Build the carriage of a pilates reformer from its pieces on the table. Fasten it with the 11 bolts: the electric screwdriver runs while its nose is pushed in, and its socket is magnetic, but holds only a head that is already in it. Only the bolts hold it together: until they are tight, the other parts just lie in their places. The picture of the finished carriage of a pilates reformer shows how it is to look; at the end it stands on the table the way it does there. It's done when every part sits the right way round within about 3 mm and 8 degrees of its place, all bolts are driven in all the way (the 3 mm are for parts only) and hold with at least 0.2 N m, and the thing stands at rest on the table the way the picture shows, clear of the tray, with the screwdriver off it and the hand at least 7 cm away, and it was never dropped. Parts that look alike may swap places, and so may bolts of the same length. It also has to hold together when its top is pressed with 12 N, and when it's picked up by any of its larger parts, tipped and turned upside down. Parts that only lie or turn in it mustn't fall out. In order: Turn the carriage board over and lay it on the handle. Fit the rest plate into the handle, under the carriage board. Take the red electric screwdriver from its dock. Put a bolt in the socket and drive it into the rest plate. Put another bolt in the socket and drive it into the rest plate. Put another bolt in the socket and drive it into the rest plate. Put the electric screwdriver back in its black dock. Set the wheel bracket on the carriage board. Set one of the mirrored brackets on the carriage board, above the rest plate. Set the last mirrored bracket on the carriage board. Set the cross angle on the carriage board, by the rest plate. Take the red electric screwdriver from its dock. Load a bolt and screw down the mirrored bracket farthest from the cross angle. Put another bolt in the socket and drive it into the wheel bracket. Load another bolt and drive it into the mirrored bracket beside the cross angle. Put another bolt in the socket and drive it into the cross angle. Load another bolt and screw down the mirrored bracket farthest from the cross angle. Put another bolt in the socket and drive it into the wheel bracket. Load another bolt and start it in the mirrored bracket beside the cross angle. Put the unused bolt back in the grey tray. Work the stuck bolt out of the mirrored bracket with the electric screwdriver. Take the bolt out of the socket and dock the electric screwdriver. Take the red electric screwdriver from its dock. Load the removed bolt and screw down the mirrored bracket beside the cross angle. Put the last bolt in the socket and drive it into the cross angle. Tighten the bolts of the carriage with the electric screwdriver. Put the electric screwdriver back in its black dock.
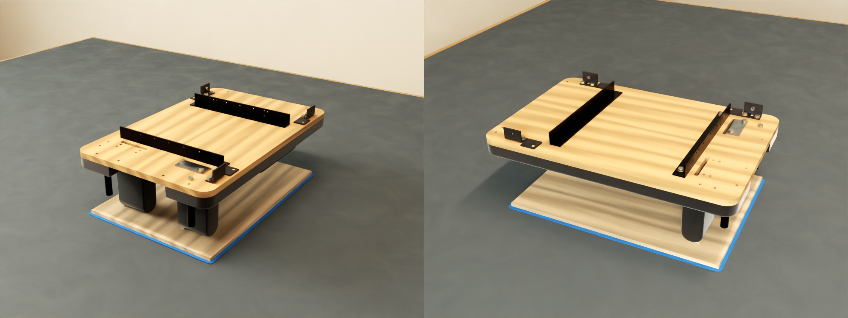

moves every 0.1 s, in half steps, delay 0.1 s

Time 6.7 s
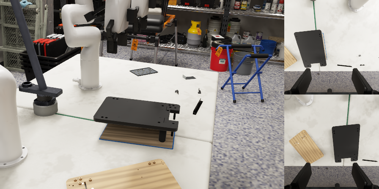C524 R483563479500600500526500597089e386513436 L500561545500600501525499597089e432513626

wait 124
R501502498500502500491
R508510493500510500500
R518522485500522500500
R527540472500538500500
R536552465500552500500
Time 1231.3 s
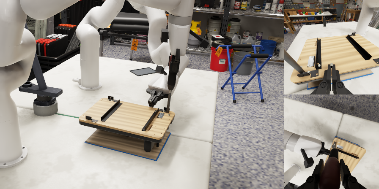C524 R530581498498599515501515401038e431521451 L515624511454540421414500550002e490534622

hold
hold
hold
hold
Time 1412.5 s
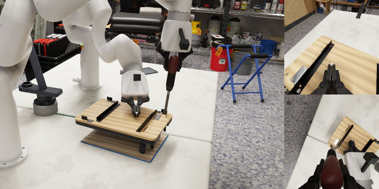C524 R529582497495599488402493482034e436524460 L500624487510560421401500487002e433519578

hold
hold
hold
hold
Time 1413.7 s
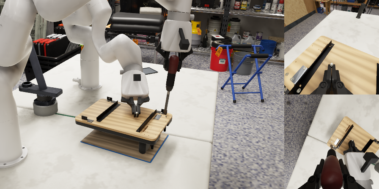C524 R529582497495599488402493482034e436524460 L500624487510560421401500487002e433519578

hold
hold
hold
hold
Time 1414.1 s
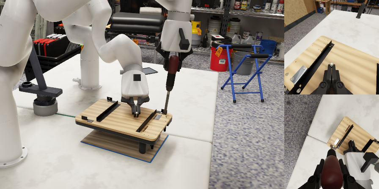C524 R529582497495599488402493482034e436524460 L500624487510560421401500487002e433519578

hold
hold
hold
hold
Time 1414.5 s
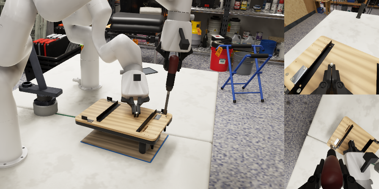C524 R529582497495599488402493482034e436524460 L500624487510561421401500487002e433519578

hold
R500500500500500500500
hold
hold
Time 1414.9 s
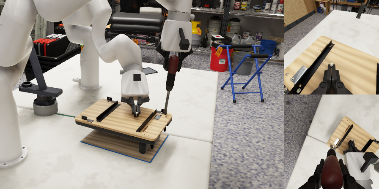C524 R529582497495599488402493482034e436524460 L500624487510560421401500487002e433519578

hold
hold
hold
hold
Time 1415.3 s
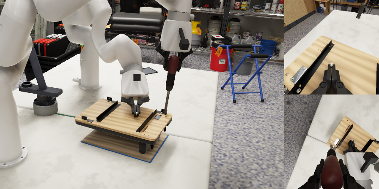C524 R529582497495599488402493482034e436524460 L500624487510560421401500487002e433519578

hold
hold
hold
hold
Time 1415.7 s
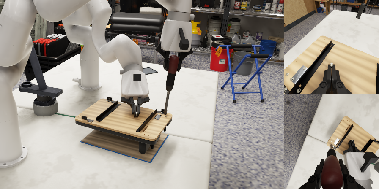C524 R529582497495599489402493482034e436524460 L500624487510561421401500487002e433519578

hold
hold
hold
hold
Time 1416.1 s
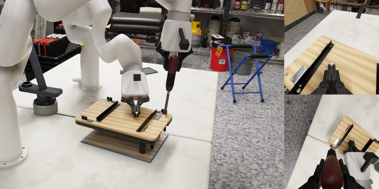C524 R529582498495599489402493482034e436524460 L500624487510560421401500487002e433519578

hold
hold
hold
hold
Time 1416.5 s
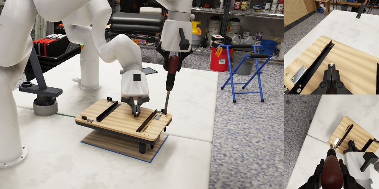C524 R529582498495599489402493482034e436524460 L500624487510560421401500487002e433519578

hold
R497502498498500496500 L501504498
R491502500499500495500
R488504498499500493500 L500506500
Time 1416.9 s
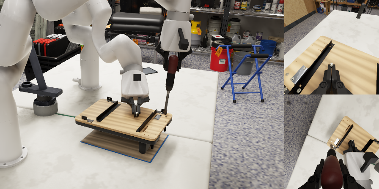C524 R528582497497599489402495482034e434522459 L500624487510560421401500487002e433519578

R488504498499500493500 L500508500
R487504499500500496500 L500510500
R487504499499500495500 L500512500
R485504503499500495500
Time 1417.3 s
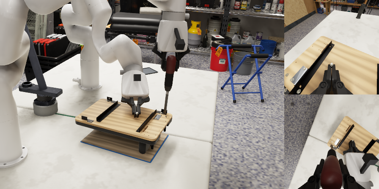C524 R526582496502599490402500482034e428519458 L500624487511560421401500487002e433519577

R485504503500500496500 L499514502
R487504502
hold
hold
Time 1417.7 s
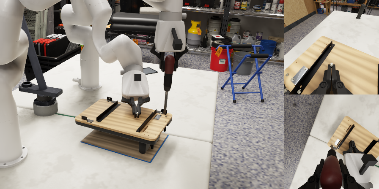C524 R526582496504599491402502482034e426518458 L500624487511560421401500487002e433519577

hold
hold
hold
hold
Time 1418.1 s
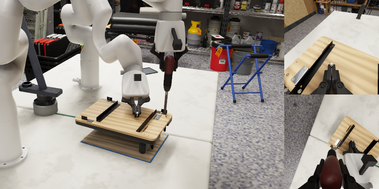C524 R525582496504599491402502482034e426518458 L500624487511560420401500487002e433519577

hold
hold
hold
hold
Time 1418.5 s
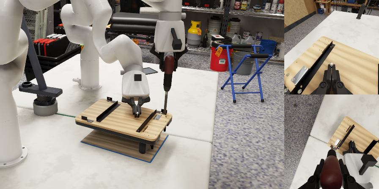C524 R525582496504599490402503483034e426518458 L500624487511560420401500487002e433519577

hold
hold
hold
hold
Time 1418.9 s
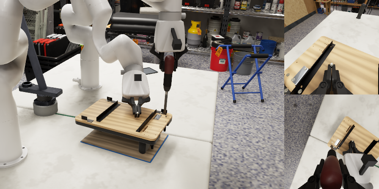C524 R525582496504599490402503482034e426518458 L500624487511560421401500487002e433519577

hold
hold
hold
hold
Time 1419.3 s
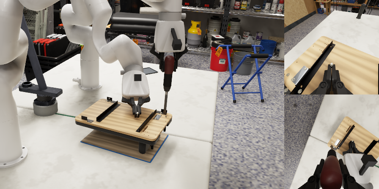C524 R525582496504599490402503482034e426518458 L500624487511560421401500487002e433519577

hold
hold
hold
hold
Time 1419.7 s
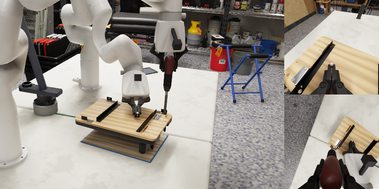C524 R525582496504599490402503483034e426518458 L500624487511560420401500487002e433519577

hold
hold
hold
hold
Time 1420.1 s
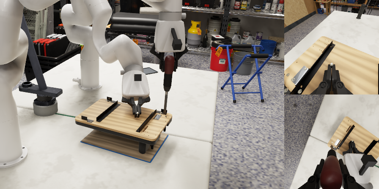C524 R525582496504599490402502483034e426518458 L500624487511560420401500487002e433519577

hold
R489504507
R486506508499500497500
R483506506 L497516501
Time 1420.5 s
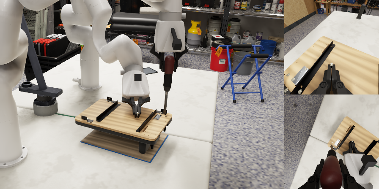C524 R525582496505599490402503483034e425518458 L500624487511560421401500486002e433519577

R483506506500500496500 L496518502
R481508505
R482508508499498495500 L496520502
R480508507
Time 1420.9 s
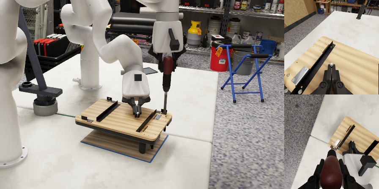C524 R524582495508599491402506482034e422516457 L501624487511559420401500487002e433520577

R480508507500500496500
R480508507 L497522501
hold
hold
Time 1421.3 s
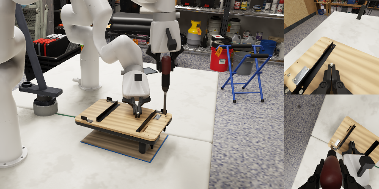C524 R523582495510599491402508482034e419515457 L501624487511559420401500486002e433520577

R486508508498500499500
hold
R500498500500500500500 L500500500500500500500
hold
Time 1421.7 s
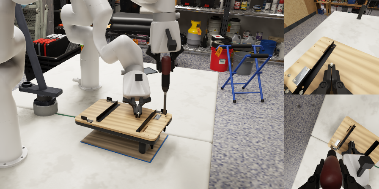C524 R523582495509599492402508482034e420516457 L501624487511559420401500486002e434519577

hold
hold
hold
hold
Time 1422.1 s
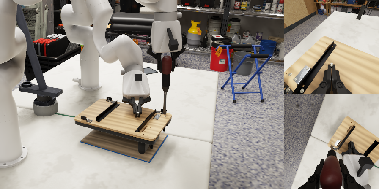C524 R523582495508599492402507482034e421516457 L501624487511559420401500486002e434519577

hold
hold
hold
hold
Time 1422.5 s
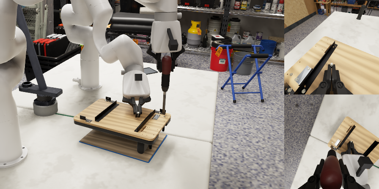C524 R523582495507599492402506482034e421516457 L501624487511559420401500486002e434519577

hold
hold
hold
hold
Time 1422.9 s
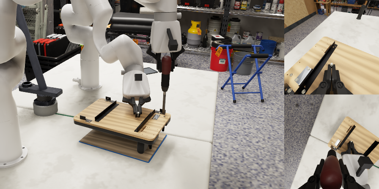C524 R523582495508599492402506482034e421516457 L501624487511559420401500486002e434519577

hold
hold
hold
hold
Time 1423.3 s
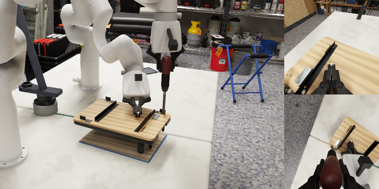C524 R523582495508599491402506482034e421516457 L501624487511559420401500486002e434519577

hold
hold
hold
hold
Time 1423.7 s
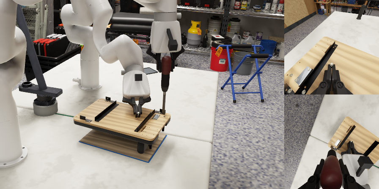C524 R523582495508599492402506482034e421516457 L501624487511559420401500486002e434519577

hold
hold
hold
hold
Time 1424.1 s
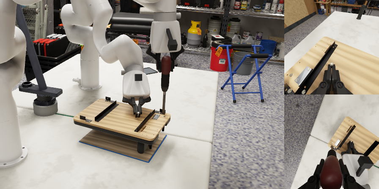C524 R523582495508599492402507482034e420516457 L501624487511559420401500486002e434519577

hold
hold
hold
hold
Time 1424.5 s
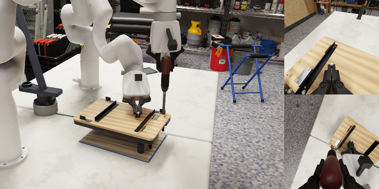C524 R523582495508599492402507482034e420516457 L501624487511559420401500486002e434520577

hold
hold
L500502500
hold
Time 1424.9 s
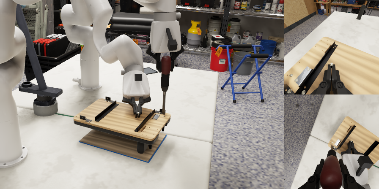C524 R523582495508599492402507482034e420516457 L501624487511559420401500487002e434520577

hold
hold
hold
hold
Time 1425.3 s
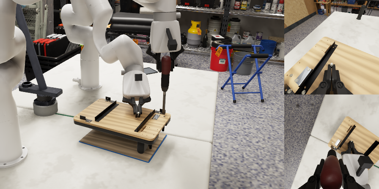C524 R523582495509599491402507482034e420516457 L501624487511559420401500486002e434519577

hold
hold
hold
hold
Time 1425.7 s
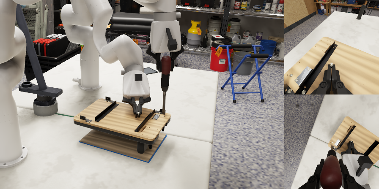C524 R523582495509599491402507482034e420516457 L501624487511559420401500487002e434520577

hold
R502502501
R500500500
R500500500
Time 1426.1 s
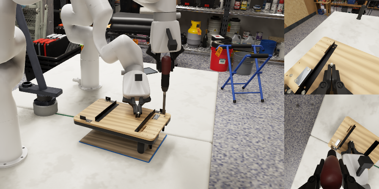C524 R523582495509599492402507482034e420516457 L501624487511559420401500487002e434520577

hold
hold
hold
hold
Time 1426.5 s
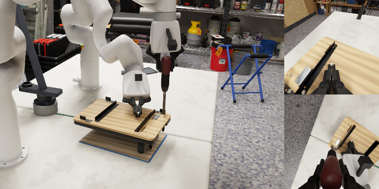C524 R523582495509599492402507482034e420516457 L501624487511559420401500486002e434519577

hold
hold
hold
hold
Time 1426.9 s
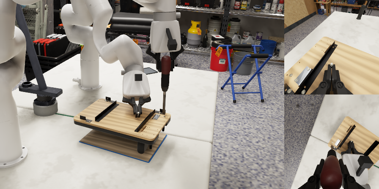C524 R523582495509599492402507482034e420516457 L501624487511559420401500486002e434520577

hold
hold
hold
hold
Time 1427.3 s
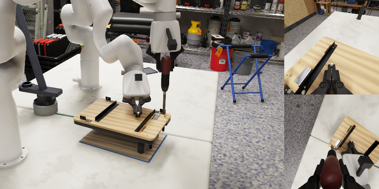C524 R523582495509599492402507483033e420516457 L501624487511559420401500486002e434520577

hold
hold
hold
hold
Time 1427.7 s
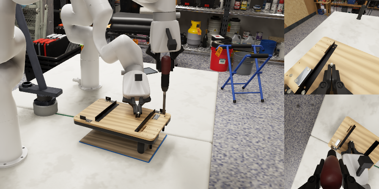C524 R523582495509599491402508482034e420515457 L501624487511559420401500486002e434520577

R502502501
R502500501
hold
hold
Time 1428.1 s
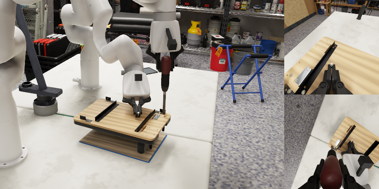C524 R523582495509599491402507482033e420516457 L501624487511559420401500486002e434519577

R502500501498500499500
R505502503497500501500
R509500505495500504500
R510502506496500507500
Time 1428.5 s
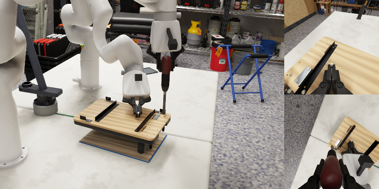C524 R523582496507599490402505482034e422517457 L501624487511559420401500486002e434519577

R510502506494500506500
R509502508494500506500
R509502508495500509500 L499500497
R509504508495500509500 L499496497
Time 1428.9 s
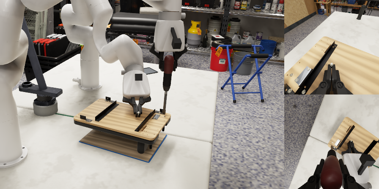C524 R525582497502599487402500483034e428519459 L501624487511559420401500486002e434519578

R507504508496498507500 L499494497
R505502507495498504500 L499490497
L498488499
L500484500
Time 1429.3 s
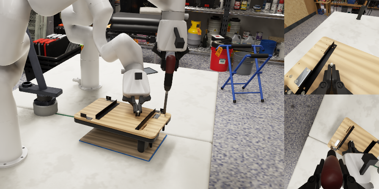C524 R527582498500599486402497482034e432521460 L501622487511559420401500487002e434519579

L502482501
R500504500499500502500 L501482498
L501484498
L500490500
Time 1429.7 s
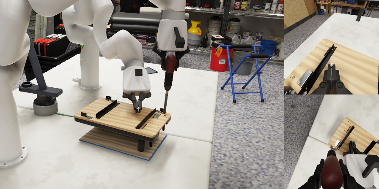C524 R527582498500599486402497482034e432521460 L501619487511559420401500486002e435517582

L500494500
hold
hold
hold
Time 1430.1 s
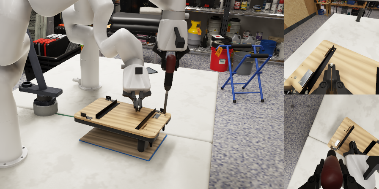C524 R527582498500599486402497482034e432521460 L501618487511559420401500487002e436517583

hold
hold
hold
hold
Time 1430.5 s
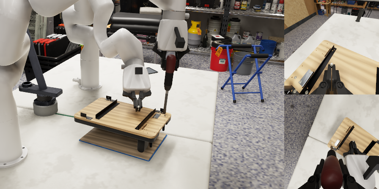C524 R527582498500599486402497482034e432521460 L501618487511559420401500486002e436517583

hold
hold
hold
hold
